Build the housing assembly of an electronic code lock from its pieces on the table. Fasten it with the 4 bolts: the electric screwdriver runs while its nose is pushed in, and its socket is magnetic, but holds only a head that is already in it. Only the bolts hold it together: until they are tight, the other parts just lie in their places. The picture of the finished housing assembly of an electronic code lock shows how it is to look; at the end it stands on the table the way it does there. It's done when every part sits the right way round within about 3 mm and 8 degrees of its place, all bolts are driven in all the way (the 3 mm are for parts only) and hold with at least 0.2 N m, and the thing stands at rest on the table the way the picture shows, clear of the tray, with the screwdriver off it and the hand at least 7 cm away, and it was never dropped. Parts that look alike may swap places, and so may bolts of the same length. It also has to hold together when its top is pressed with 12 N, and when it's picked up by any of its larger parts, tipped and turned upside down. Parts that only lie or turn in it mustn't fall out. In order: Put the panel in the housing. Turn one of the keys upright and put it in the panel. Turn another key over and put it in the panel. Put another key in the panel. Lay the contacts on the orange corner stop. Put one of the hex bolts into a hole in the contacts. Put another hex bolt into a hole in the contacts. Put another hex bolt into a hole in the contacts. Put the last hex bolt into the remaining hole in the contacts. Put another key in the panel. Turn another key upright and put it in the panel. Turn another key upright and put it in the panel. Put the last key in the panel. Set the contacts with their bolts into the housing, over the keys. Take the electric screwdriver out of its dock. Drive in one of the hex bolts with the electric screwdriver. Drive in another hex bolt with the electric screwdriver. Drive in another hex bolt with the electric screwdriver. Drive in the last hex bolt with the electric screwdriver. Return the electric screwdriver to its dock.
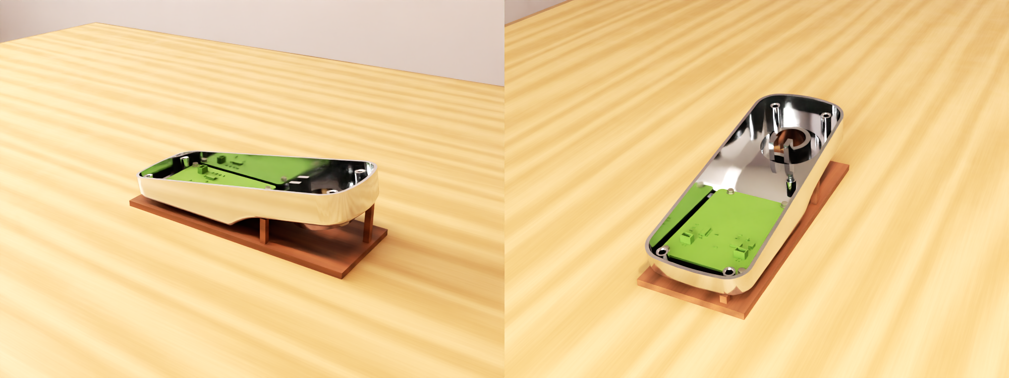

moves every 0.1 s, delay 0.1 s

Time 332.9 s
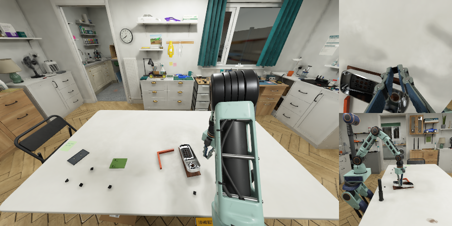C533 R555658367500600500562500422015e531526309 E501533

R466501532500519501500
R464504532501520500500
R465507530501520500500
R470509527501518501500
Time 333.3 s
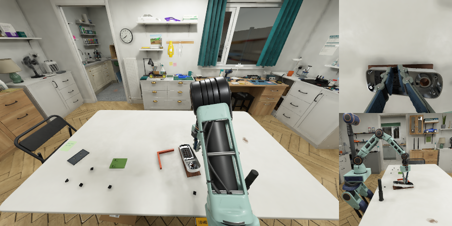C533 R540658381499600499537500407015e521532315 E501533

R476513522501514501500
R482515517500510501500
R490517511501506500500
R496518506
